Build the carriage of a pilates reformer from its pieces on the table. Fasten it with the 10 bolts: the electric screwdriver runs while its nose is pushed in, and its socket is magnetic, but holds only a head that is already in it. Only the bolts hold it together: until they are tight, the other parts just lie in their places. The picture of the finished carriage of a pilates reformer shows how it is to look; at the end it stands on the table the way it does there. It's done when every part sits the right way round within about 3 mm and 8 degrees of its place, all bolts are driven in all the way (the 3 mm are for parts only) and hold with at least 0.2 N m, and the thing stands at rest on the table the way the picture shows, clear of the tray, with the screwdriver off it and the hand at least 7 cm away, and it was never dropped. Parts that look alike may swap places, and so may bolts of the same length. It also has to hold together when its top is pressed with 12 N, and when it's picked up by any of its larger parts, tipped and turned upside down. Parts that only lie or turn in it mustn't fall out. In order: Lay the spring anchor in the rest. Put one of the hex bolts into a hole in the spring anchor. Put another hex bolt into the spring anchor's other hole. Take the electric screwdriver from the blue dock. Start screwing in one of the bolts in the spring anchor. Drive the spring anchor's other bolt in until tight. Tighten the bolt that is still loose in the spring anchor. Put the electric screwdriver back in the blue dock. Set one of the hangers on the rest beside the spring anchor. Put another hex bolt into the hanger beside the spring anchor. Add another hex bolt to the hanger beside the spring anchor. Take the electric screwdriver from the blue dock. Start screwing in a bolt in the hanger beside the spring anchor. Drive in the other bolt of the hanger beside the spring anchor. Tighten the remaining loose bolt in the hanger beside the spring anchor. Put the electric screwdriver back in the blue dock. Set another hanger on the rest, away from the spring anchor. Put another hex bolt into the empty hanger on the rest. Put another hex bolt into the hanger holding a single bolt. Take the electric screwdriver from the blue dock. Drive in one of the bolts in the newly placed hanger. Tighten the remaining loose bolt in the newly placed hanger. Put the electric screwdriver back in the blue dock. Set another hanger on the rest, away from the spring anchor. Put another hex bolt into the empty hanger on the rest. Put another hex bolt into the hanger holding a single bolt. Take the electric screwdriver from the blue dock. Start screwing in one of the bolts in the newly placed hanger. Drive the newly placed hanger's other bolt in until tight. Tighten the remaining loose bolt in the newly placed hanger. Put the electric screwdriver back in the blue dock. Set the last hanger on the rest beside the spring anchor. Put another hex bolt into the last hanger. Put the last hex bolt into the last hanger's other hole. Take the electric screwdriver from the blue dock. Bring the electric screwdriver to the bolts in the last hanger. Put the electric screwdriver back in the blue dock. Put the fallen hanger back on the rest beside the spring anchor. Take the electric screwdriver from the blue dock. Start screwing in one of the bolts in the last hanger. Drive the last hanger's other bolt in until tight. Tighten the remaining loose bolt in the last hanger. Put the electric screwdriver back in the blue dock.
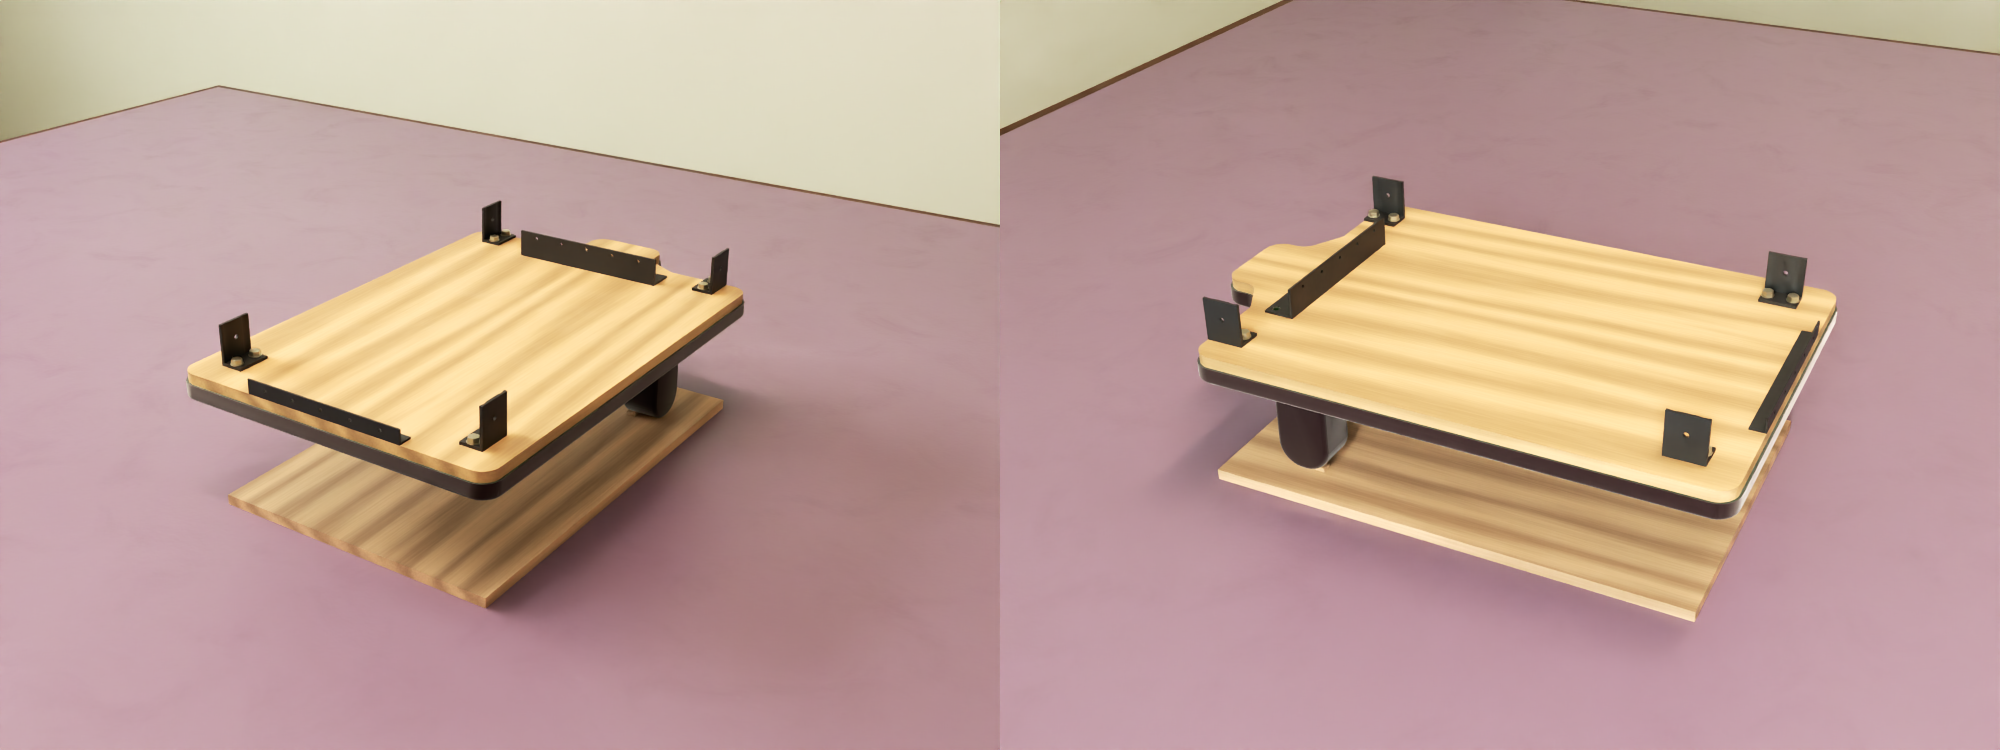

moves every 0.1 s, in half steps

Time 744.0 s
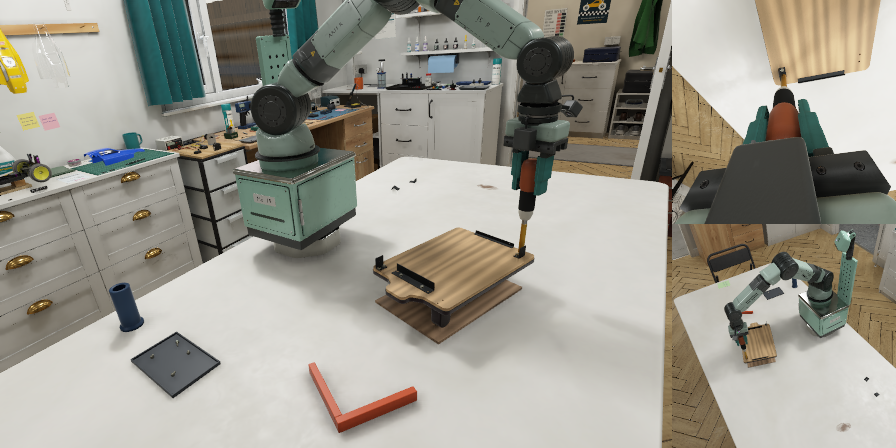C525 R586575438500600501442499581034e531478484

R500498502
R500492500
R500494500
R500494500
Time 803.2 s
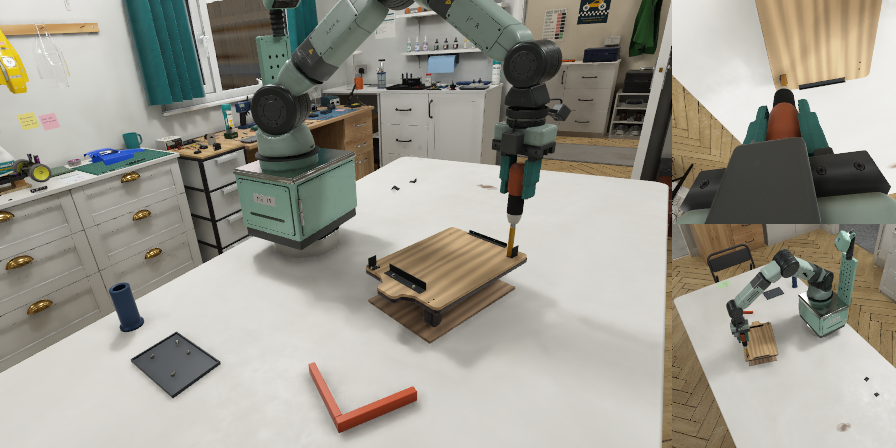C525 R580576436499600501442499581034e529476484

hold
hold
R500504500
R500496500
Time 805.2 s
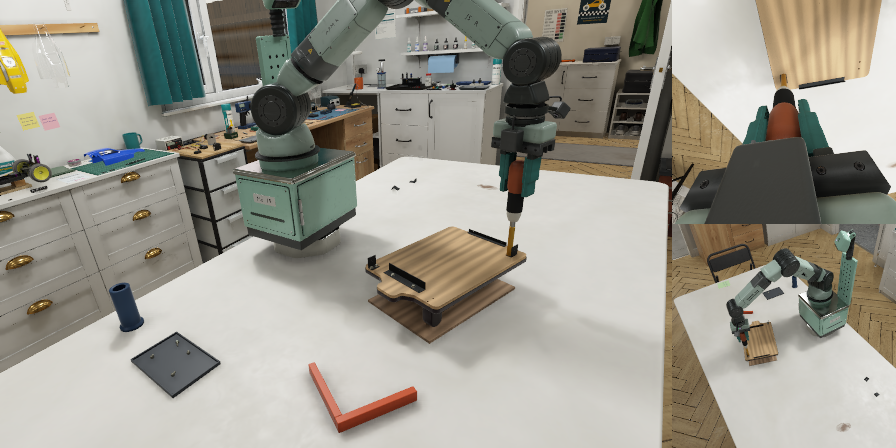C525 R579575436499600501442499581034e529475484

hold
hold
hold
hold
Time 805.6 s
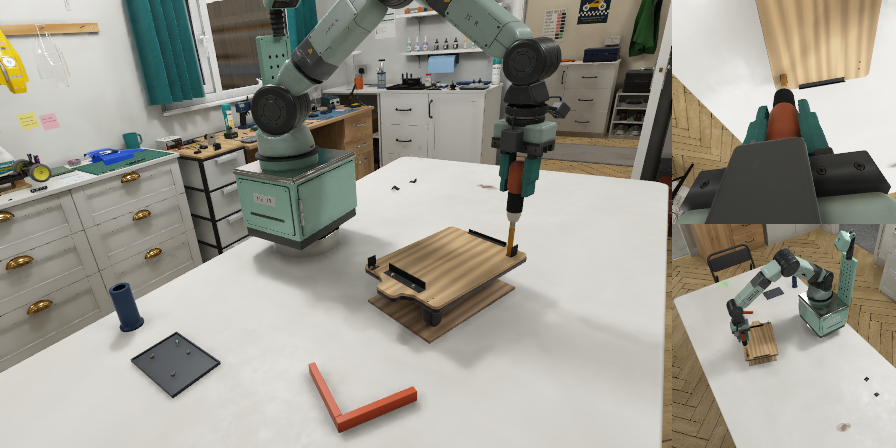C525 R579575436499600501442499581034e529475484

hold
hold
R502500500
R500508500
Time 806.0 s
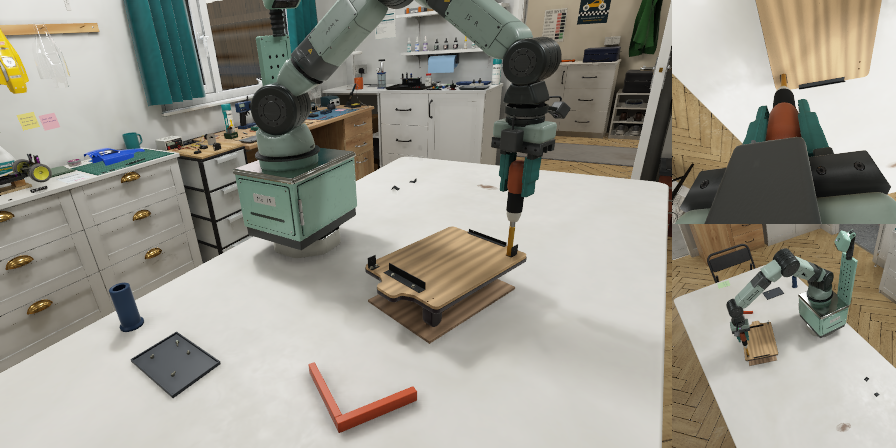C525 R579575436499600501442499581034e529475484

R500514500
R498516500
hold
R500500500
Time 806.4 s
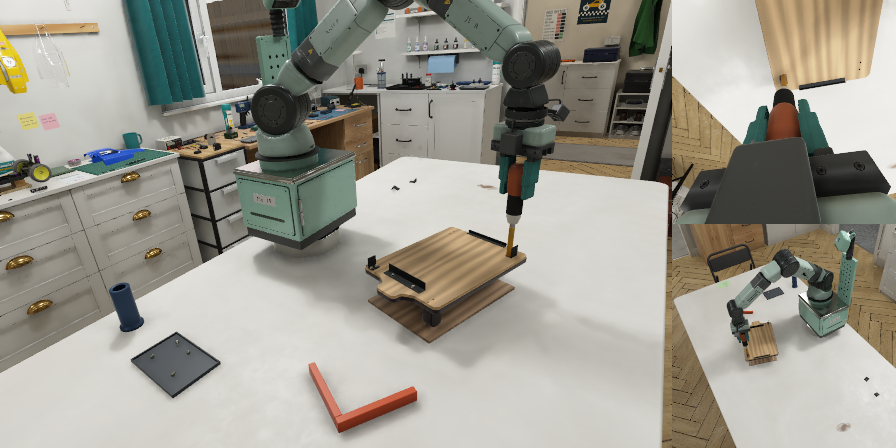C525 R579576436500600501442499581034e529475484

R500492500
R500492500
hold
hold
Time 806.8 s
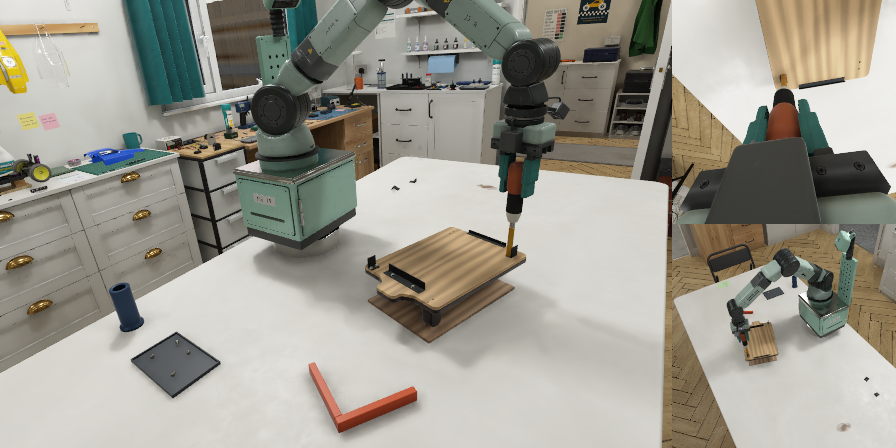C525 R579575436500600501442499581034e529475484

hold
hold
hold
hold
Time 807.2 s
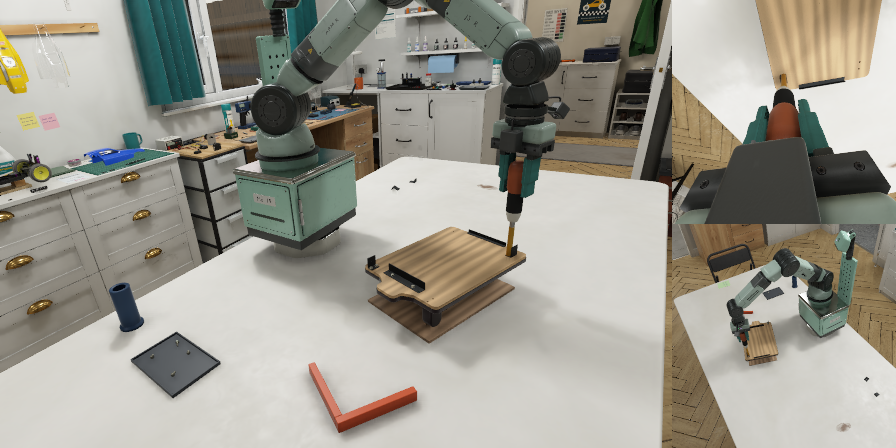C525 R579575436500600501442499581034e529475484

hold
hold
hold
hold
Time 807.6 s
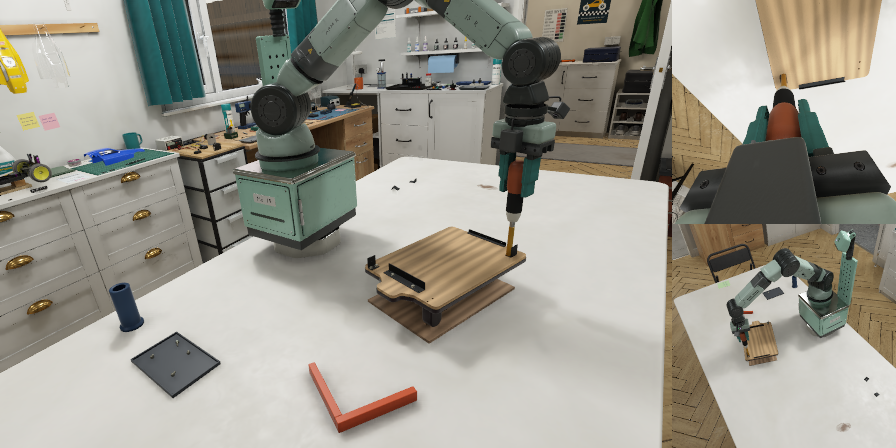C525 R579575436500600501442499581034e529475484

hold
hold
hold
hold
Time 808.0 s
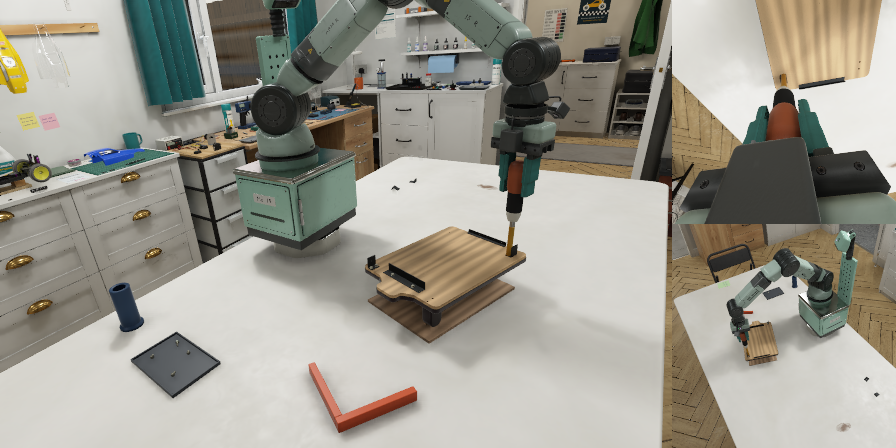C525 R579575436500600501442499581034e529475484

hold
hold
hold
hold
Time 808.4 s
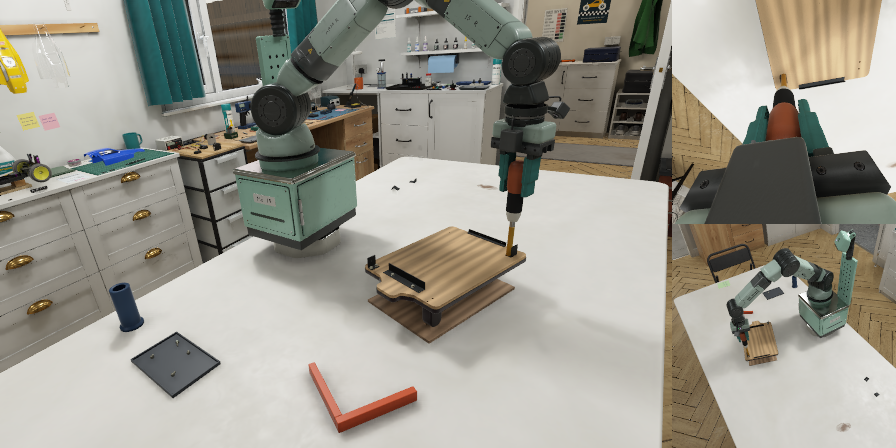C525 R579575436500600501442499581034e529475484

hold
hold
R500504500
R500512500
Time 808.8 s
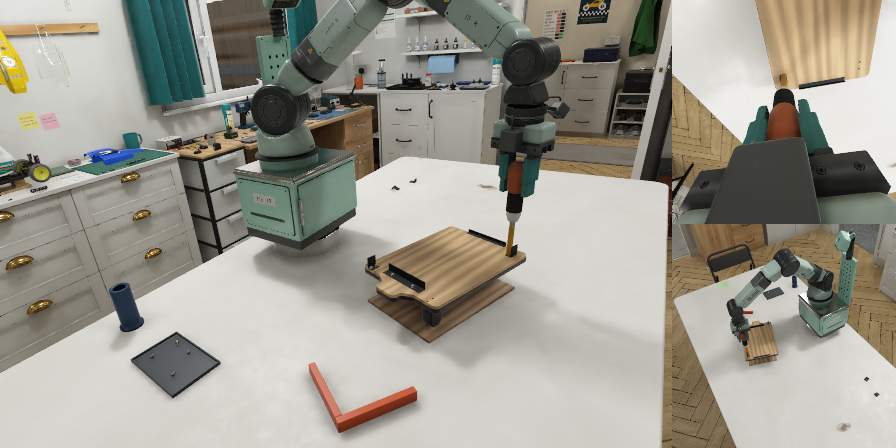C525 R579575436500600501442499581034e529475484

R500514500
hold
R500504500
R500496500
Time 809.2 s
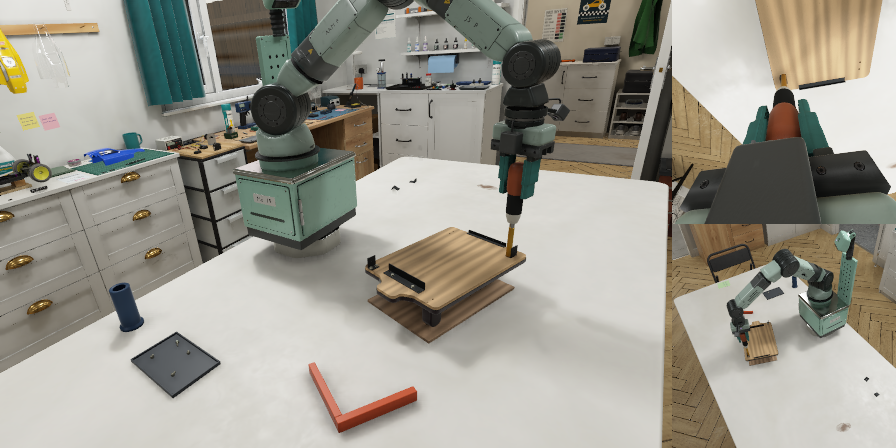C525 R579576436499600501442499581034e529475484

R500494500
R500496500
R500496500
hold
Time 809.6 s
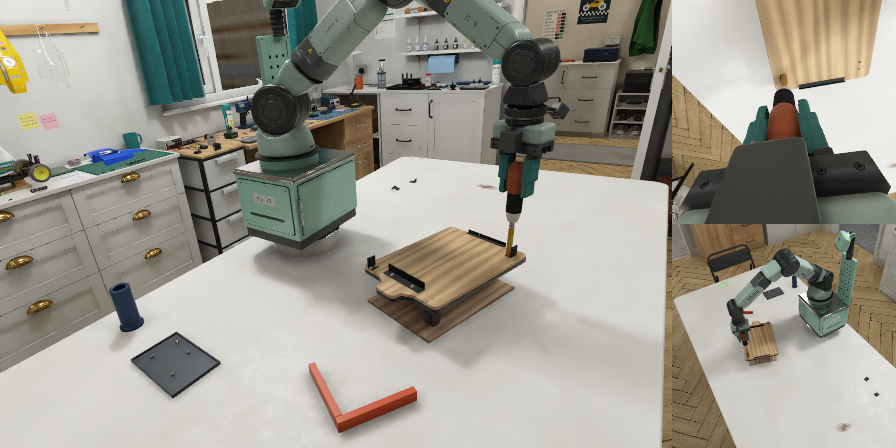C525 R579575436500600501442499581034e529475484

hold
hold
hold
hold
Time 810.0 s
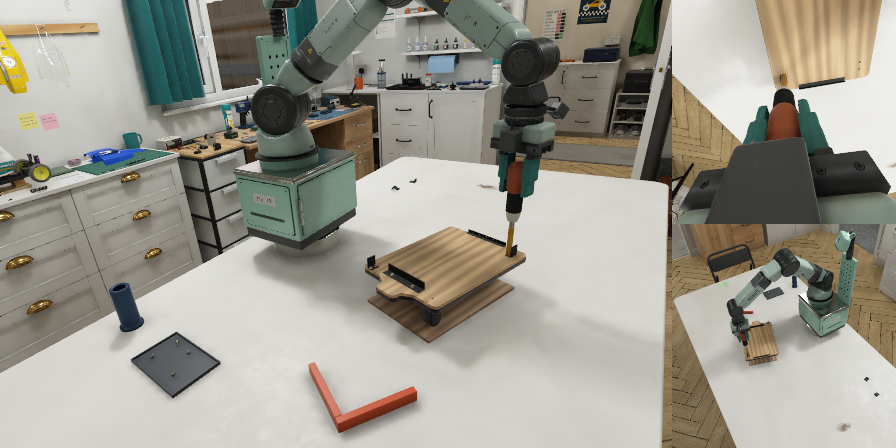C525 R579575436500600501442499581034e529475484

hold
hold
hold
hold
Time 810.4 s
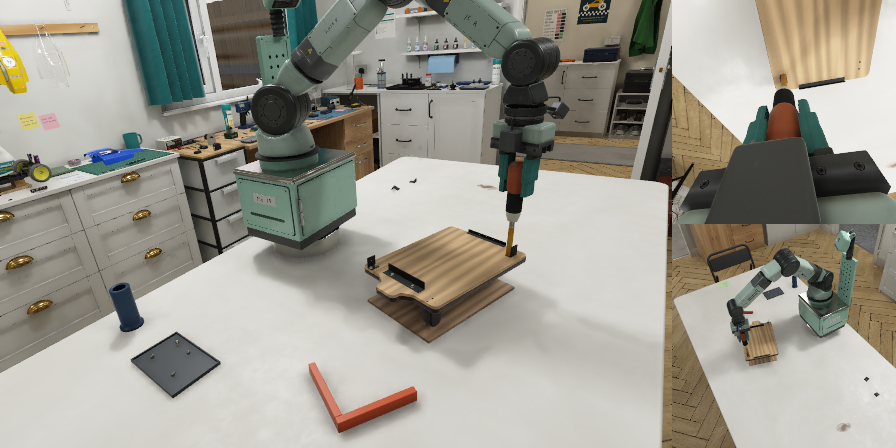C525 R579575436500600501442499581034e529475484

hold
hold
hold
hold
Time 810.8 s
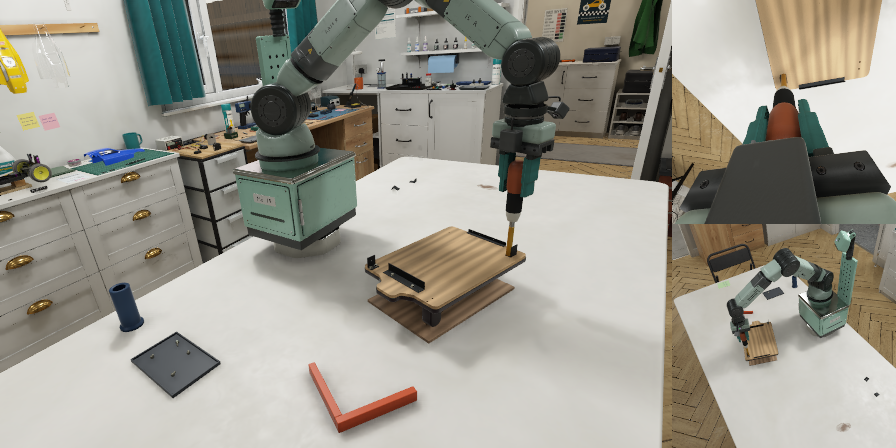C525 R579575436500600501442499581034e529475484

hold
hold
hold
R500506500
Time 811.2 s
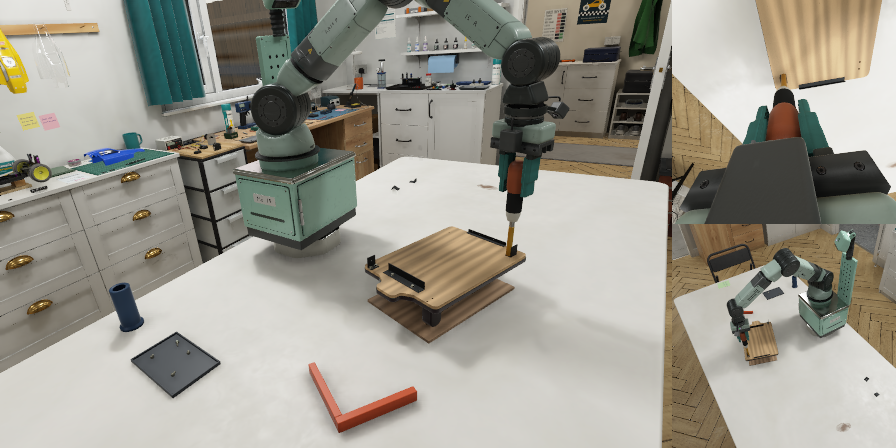C525 R579575436500600501442499581034e529475484

R500514500
R500514500
hold
R500500500
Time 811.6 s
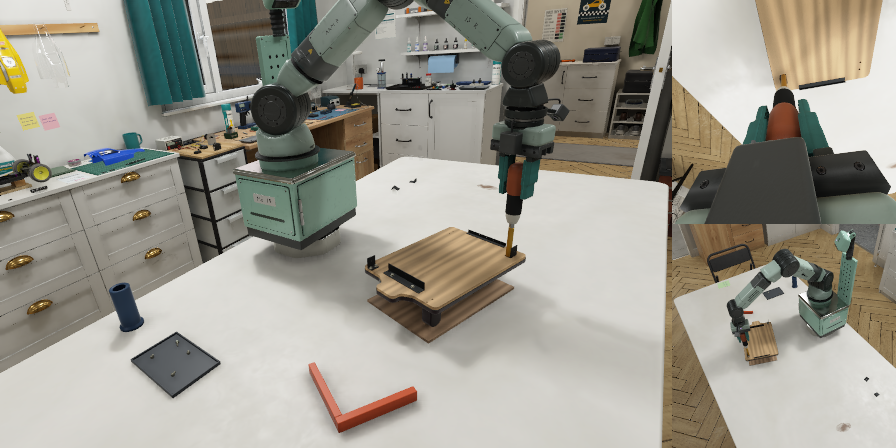C525 R579576436499600501442499581034e529475484

R500494500
R500492500
hold
hold
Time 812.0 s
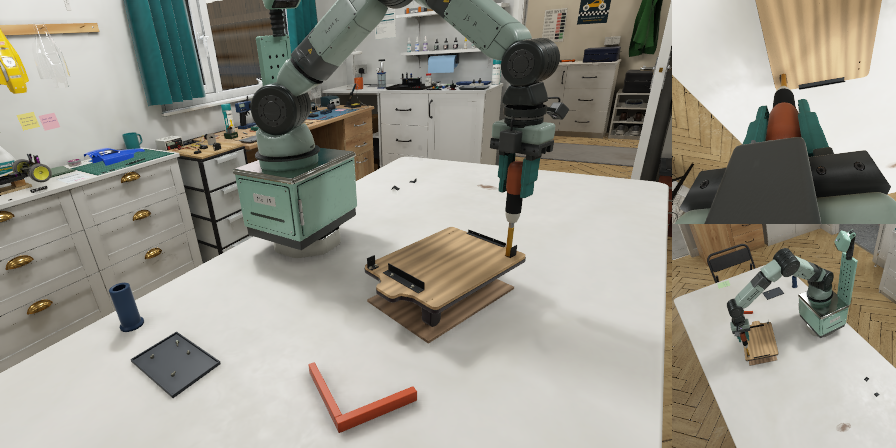C525 R579575436500600501442499581034e529475484

hold
hold
hold
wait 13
R500506500
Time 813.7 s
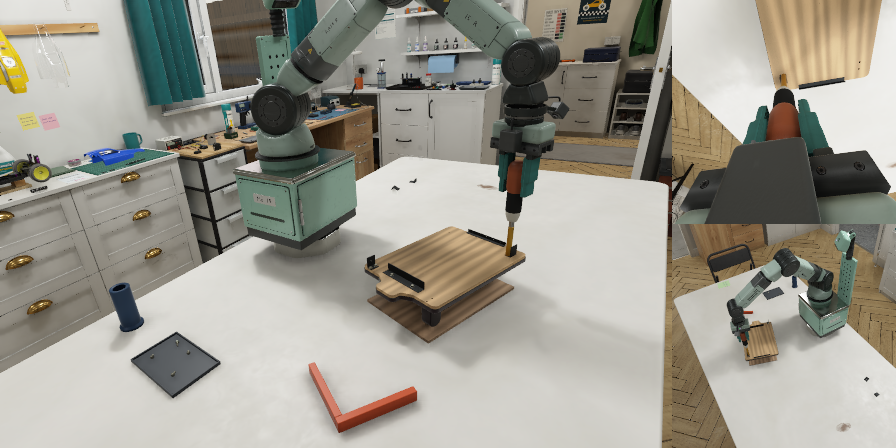C525 R579575436500600501442499581034e529475484

R500514500
hold
hold
R500500500
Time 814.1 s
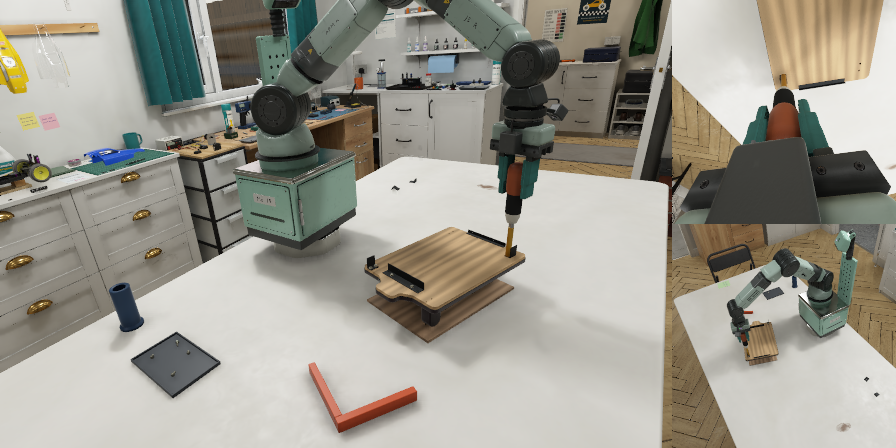C525 R579576436499600501441499581034e529475484

R500494500
R500494500
hold
hold
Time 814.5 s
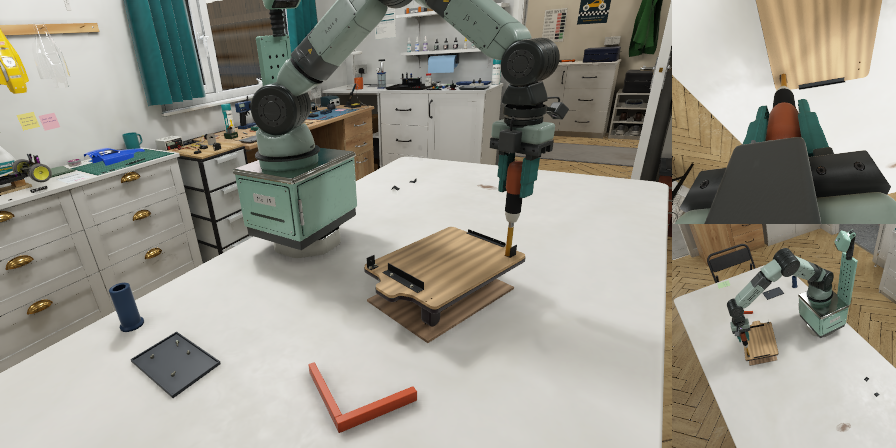C525 R579575436500600501442499581034e529475484

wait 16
R500500500
R500508500
R500514500
R500514500
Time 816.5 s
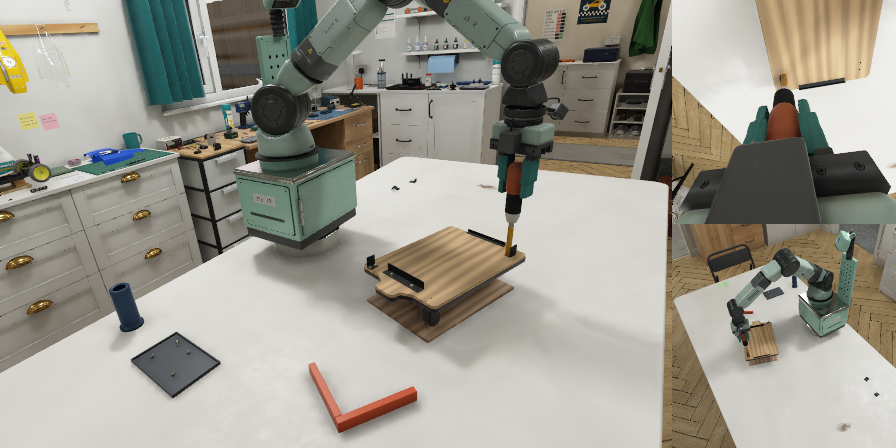C525 R579575436500600501442499581034e529475484

R500508500
R500498500
R500492500
R500494500
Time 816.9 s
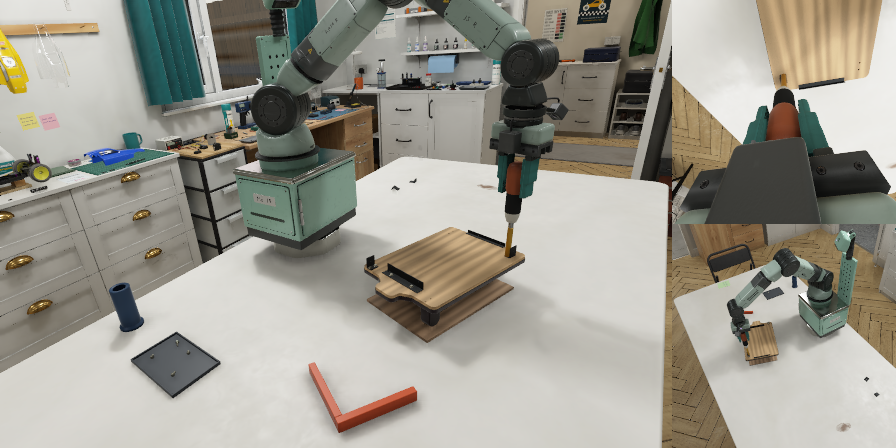C525 R579575436500600501442499581034e529475484

hold
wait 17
R500498500
hold
R500496500
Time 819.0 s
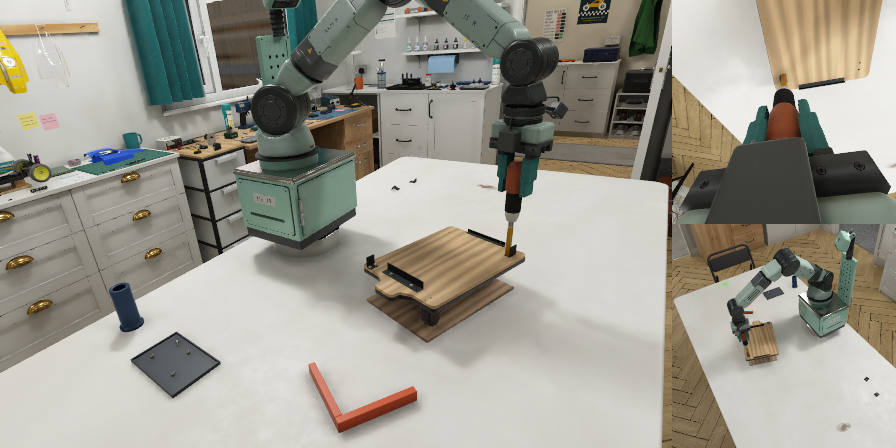C525 R579575436500600500442499581034e528474485

R500496500500496500500
R500494500
hold
R500494500
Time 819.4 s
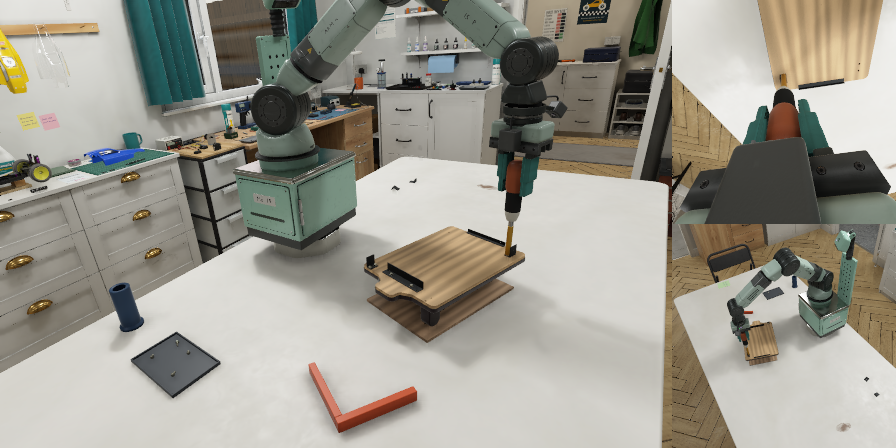C525 R579575436500600500440499580034e528474485

R500496500500502500500
R500498500500504500500
hold
hold
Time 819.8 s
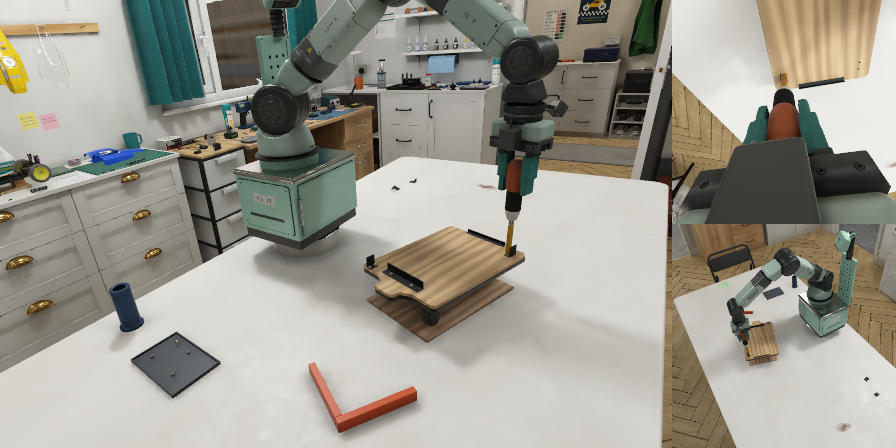C525 R579574436500600500442500581034e528474485

hold
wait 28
R500490500
R500478500
R500466500
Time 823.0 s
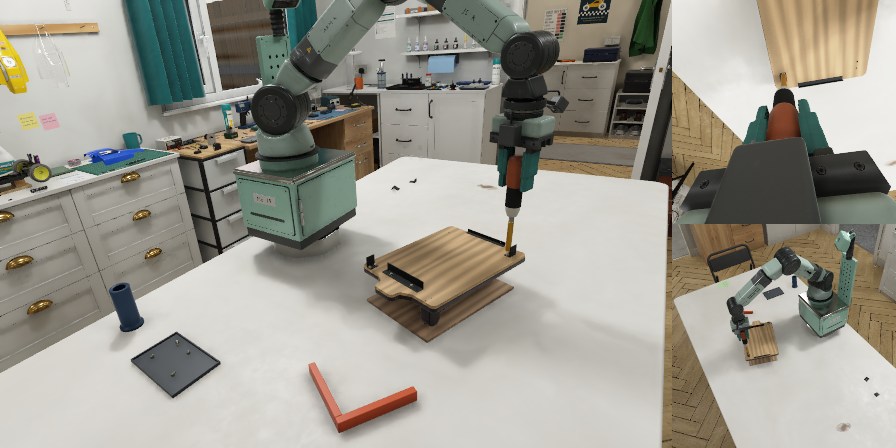C525 R579572436500600500442499581034e527473485

R498460500
R480466502500496500500
R450476501500488500500
R420486500500482500500
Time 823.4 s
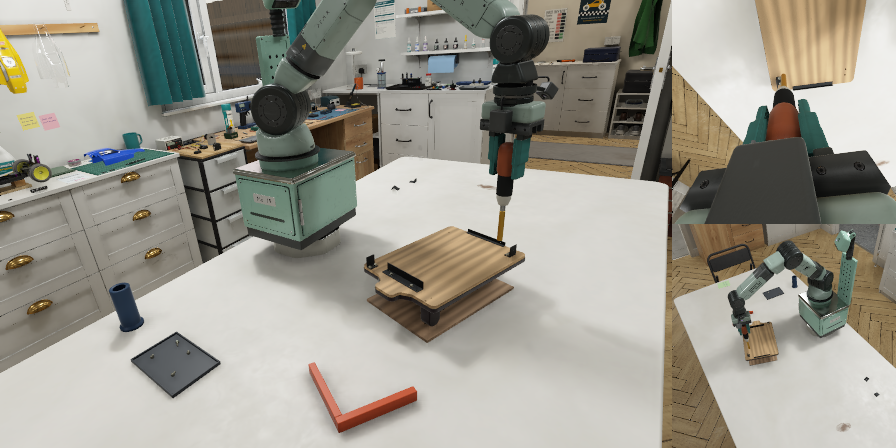C525 R571566437500600500437500578034e523468486

R400490496500478500500
R392492496500476500500
R388492493500474502500
R388494493500474502500
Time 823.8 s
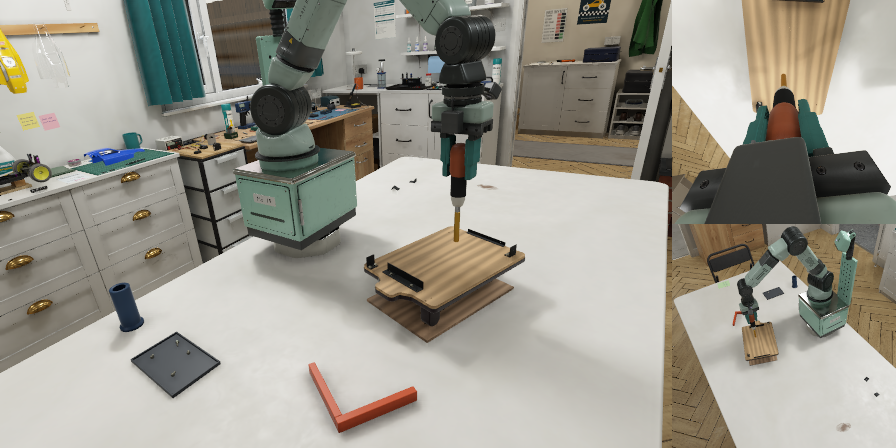C525 R549564436500600500424500565034e509458487

R390494491502476500500
R386494491502476500500
R384492493500474502500
R386492493500474502500
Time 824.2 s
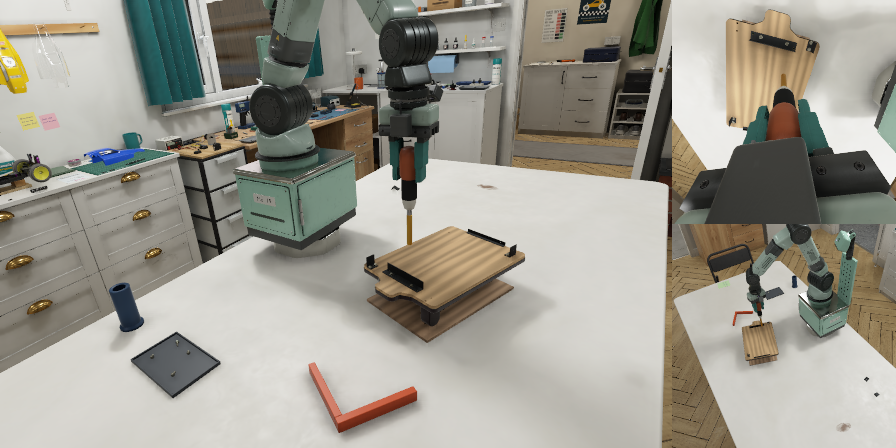C525 R525563435500600500413500550034e495452487

R386494493500474500500
R390496493500476500500
R386496493500476502500
R384496493500474502500
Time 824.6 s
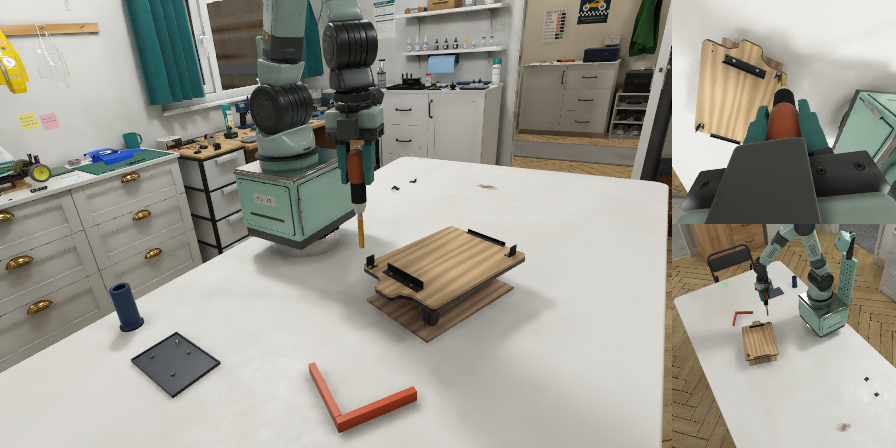C525 R501563434500600500406500534034e482448488

R384496491500474500500
R388496491500474500500
R390496493500474502500
R390496493500476502500
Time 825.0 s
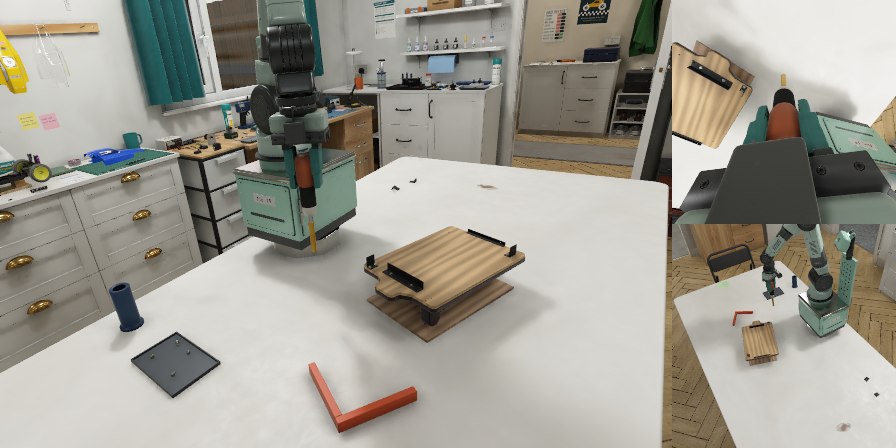C525 R477562433500600500401500515034e472446490

R388498493500476500500
R384500493500474500500
R384500493500474502500
R384500493500474502500
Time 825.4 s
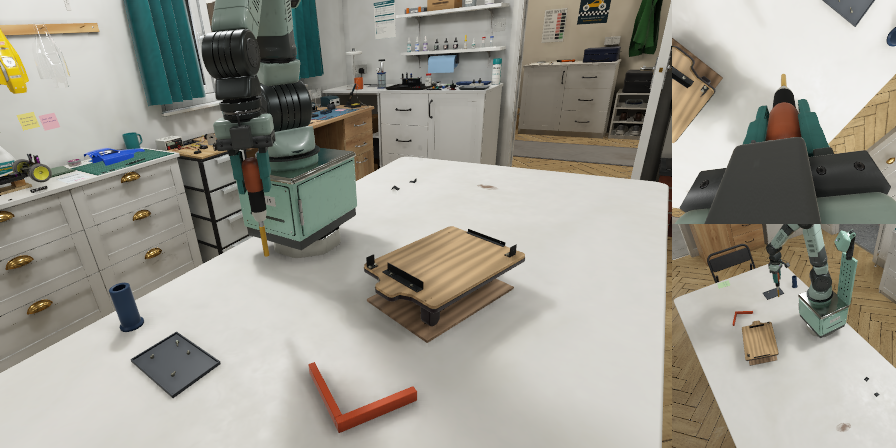C525 R453562432500600500400500497034e467446489

R388502493500474502500
R388500491500474500500
R388498493500474500500
R386498491500474502500
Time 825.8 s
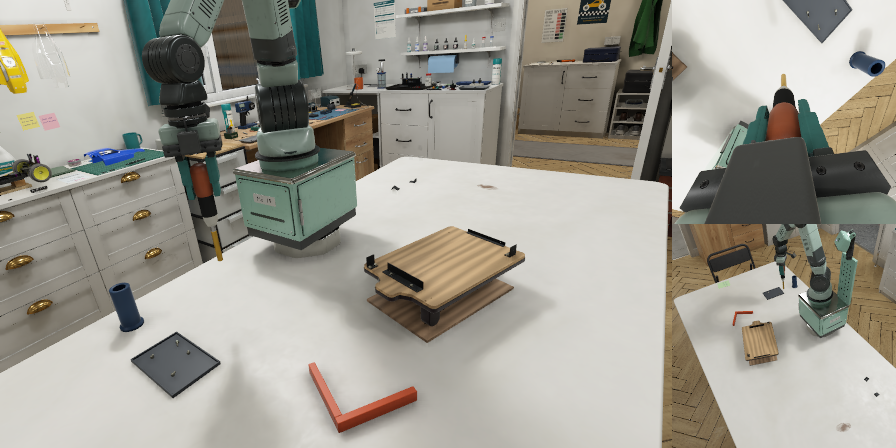C525 R430563431501600499402501478034e464447482

R386502491500474502500
R386504491500474502500
R388504495500474500500
R388504495500474500500
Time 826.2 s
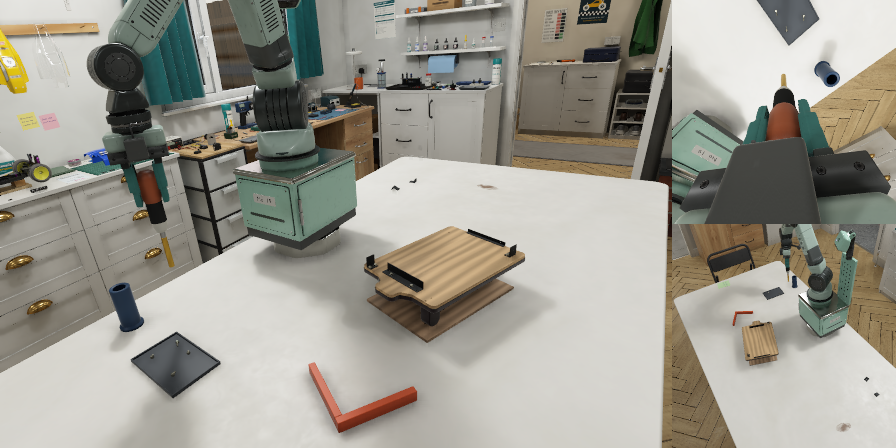C525 R409563430500600500407500462034e456452471

R388506493500474502500
R394506492500476502500
R406504493500480500500
R428506497500484500500
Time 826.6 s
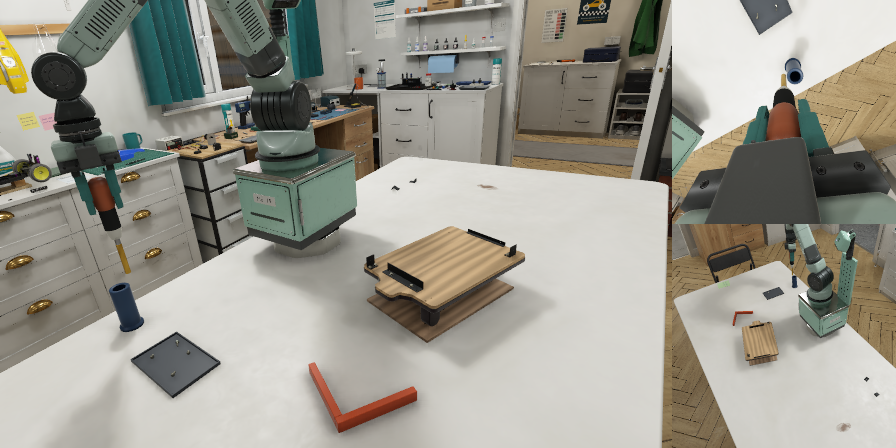C525 R387565429501600500415500447034e443458463

R448510499500488502500
R470524499
R488542499500498500500
R498558500
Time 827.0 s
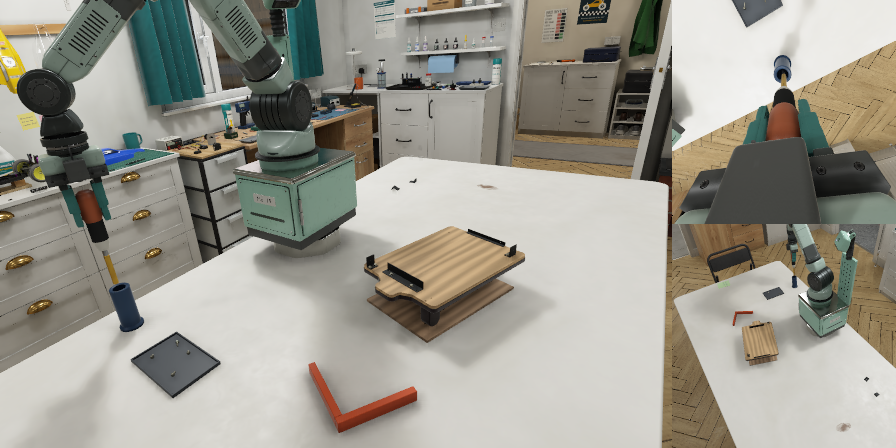C525 R379570429500600500418500442034e437462459

R500566500
R500562498
R500556500
R502544500
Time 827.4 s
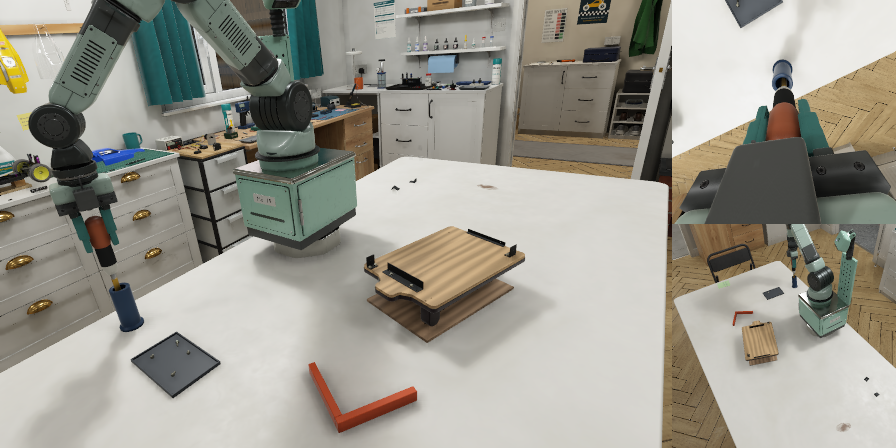C525 R379585429500600500418500442034e432468454

R502532502
R500516500
R500506500
hold
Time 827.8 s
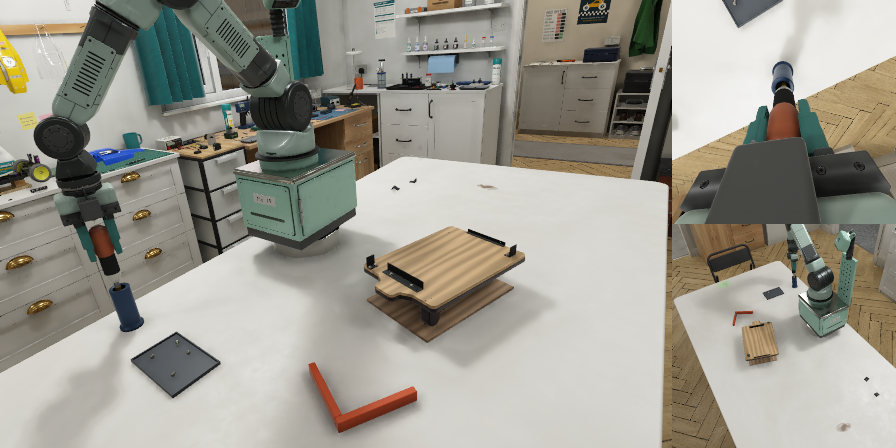C525 R379588429500600500418500442034e430470452

hold
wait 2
R500506502
R502518504
R502524504
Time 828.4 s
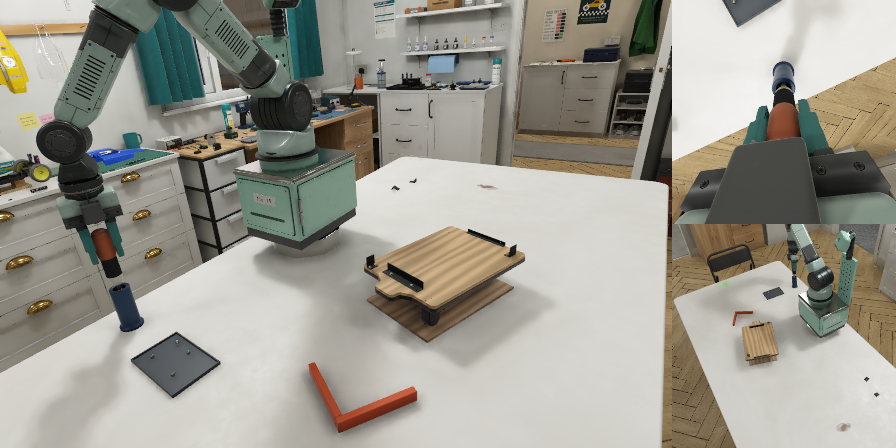C525 R379591429500600500418500442034e429471452

R502522502
R500518500
R500514500
R500508500
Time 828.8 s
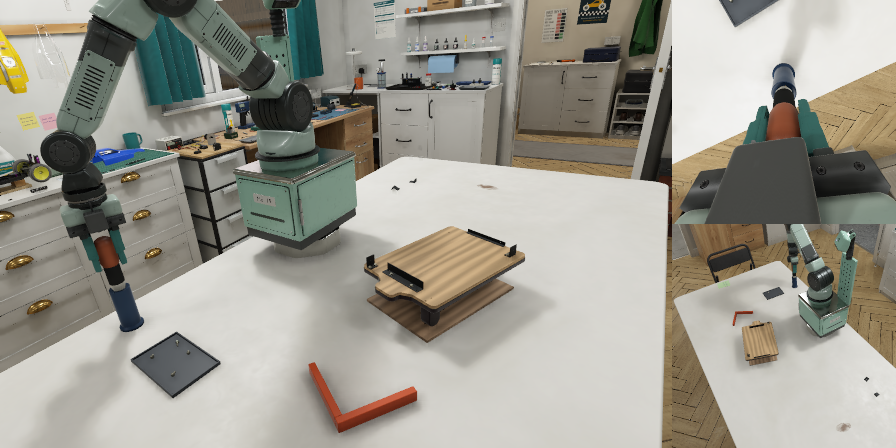C525 R379595430500600500418500442034e427473451

R500506500500500500528
hold
hold
hold
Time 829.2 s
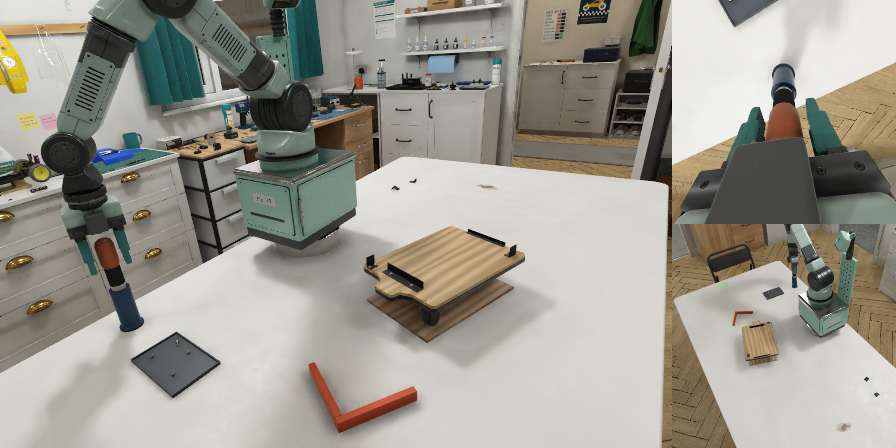C525 R379595429500600500418500442059e427473450

hold
hold
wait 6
Re480492522
hold
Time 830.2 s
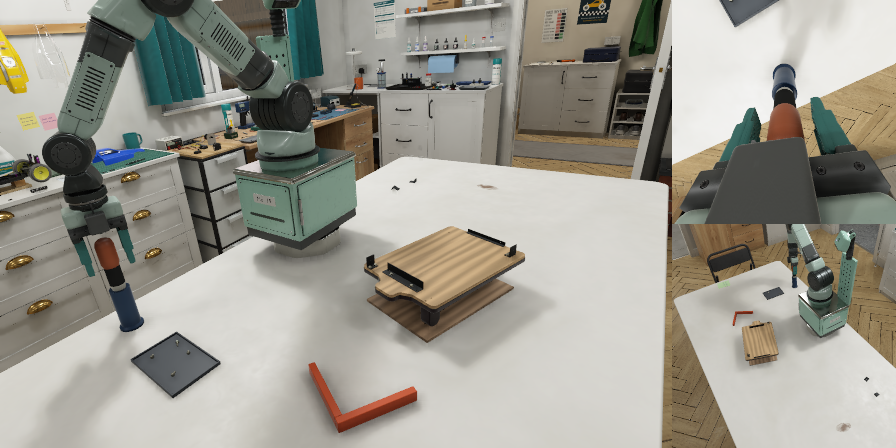C525 R379595430500600500418500442062e426473452

hold
hold
hold
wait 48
R500494500
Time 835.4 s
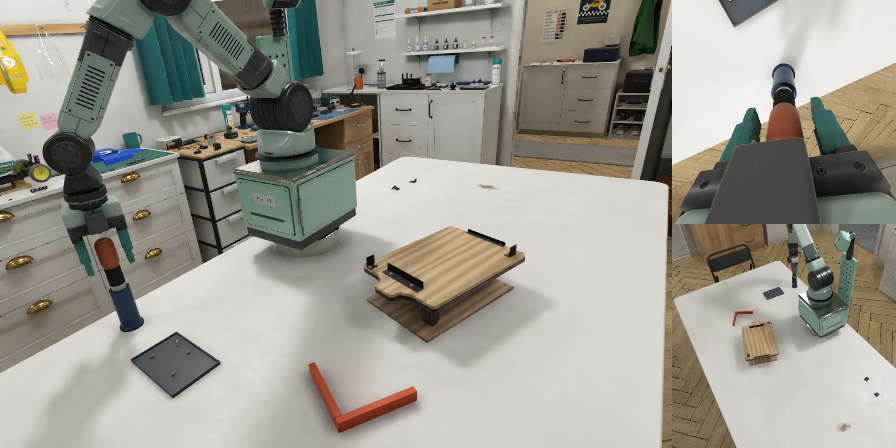C525 R379595429500600500418500442062e424473453

R500474500
R500450500
R500426500
R509422495500498500500
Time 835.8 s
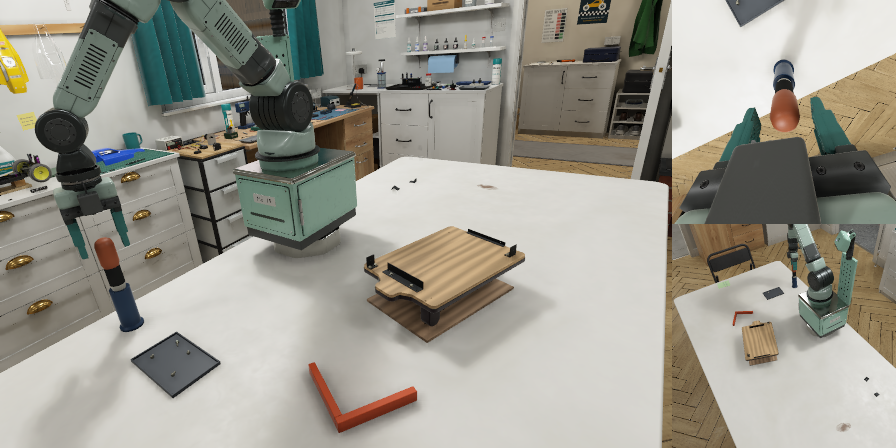C525 R379583429500600500418500442062e428468457

R530444483500494500500
R555474469500490500500
R580488457500488500500
R595492455500486500500
